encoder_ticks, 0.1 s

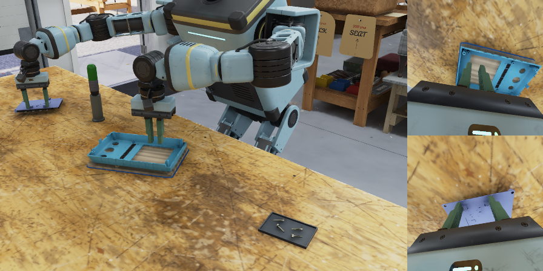R joints 105 63 -82 66 86 -82 126, 551 -545 40, 0 0 -100, 84 -54 0, 60. L joints 123 32 -97 103 -89 84 102, 501 126 105, 0 0 -100, 52 -85 0, 17. Torso joints 362. Base. Camera 1108 933 597, -63 -64 -44, -71 71 -1
3248,2760,1111,2803,3026,1110,3483,60,3451,2411,940,3216,1037,3003,3205,17,362,0,0,2048

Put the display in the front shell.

3264,2764,1120,2812,3025,1086,3486,49,3451,2412,940,3215,1037,3003,3204,17,362,0,0,2048
